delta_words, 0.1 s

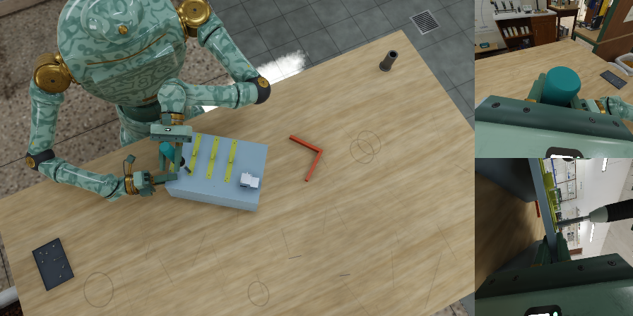R -211 1256 351, 99 -1 15, -1 -100 0, 12. L -196 1083 335, -6 36 -93, -97 20 13, 33. Base. Camera 1384, 0 95 32, 100 0 0

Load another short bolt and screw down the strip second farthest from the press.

R down 5 tipaway 0 close 12 L left 2 down 1 tipaway 0 close 9 B500500500
